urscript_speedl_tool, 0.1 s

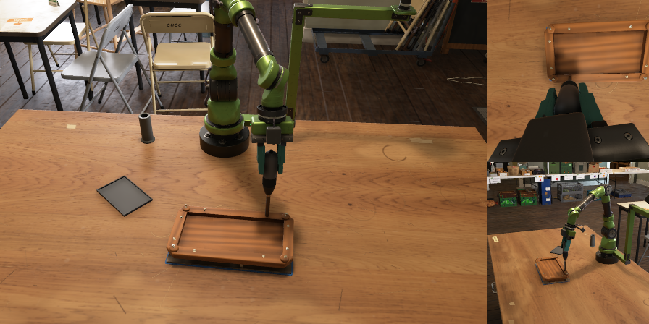R 72 627 783, 1 97 -25, -100 0 -5, 35. Camera 830, 1 61 79, 100 -1 0

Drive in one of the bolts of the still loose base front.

speedl(in_tool([0.003, 0.001, 0.006, 0.00, 0.00, 0.00]), a=5)
rq_move(188)
